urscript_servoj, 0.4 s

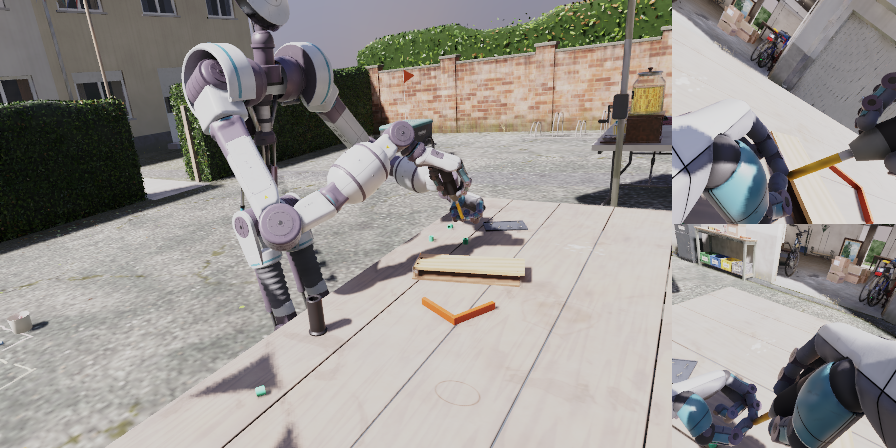R joints 38 11 -54 112 12 -79 60, 557 212 986, 2 37 -93, 98 17 8, 25, tips 21 35 153, 33 80 154, 8 82 153. L joints 2 46 -15 97 114 -28 -1, 571 257 870, 11 -92 -37, -99 -12 1, 0, tips 22 -53 133, 28 -65 136, 9 -55 82. Torso joints 569. Base. Camera 1133 -1066 1352, -61 73 -31, 78 61 -11
servoj([0.6717, 0.1865, -0.9485, 1.9624, 0.2098, -1.3786, 1.0491]) # right
rq_move(201) # right
set_thumb([0.021, 0.035, 0.153]) # right
set_index([0.033, 0.080, 0.154]) # right
set_middle([0.008, 0.082, 0.153]) # right
servoj([0.0388, 0.8010, -0.2630, 1.6944, 1.9899, -0.4971, -0.0167]) # left
rq_move(255) # left
set_thumb([0.022, -0.053, 0.133]) # left
set_index([0.028, -0.065, 0.136]) # left
set_middle([0.009, -0.055, 0.082]) # left
set_torso([0.569])
set_base([0.000, 0.000, 0.0000])

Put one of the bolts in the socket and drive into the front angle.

servoj([0.6720, 0.1858, -0.9495, 1.9615, 0.2094, -1.3801, 1.0490]) # right
rq_move(232) # right
set_thumb([0.023, 0.062, 0.144]) # right
set_index([0.031, 0.069, 0.150]) # right
set_middle([0.008, 0.070, 0.149]) # right
servoj([0.0379, 0.7916, -0.2570, 1.6812, 1.9942, -0.5074, -0.0328]) # left
set_thumb([0.024, -0.054, 0.132]) # left
set_index([0.028, -0.062, 0.134]) # left
set_middle([0.009, -0.055, 0.084]) # left
set_base([0.000, 0.000, 0.0001])
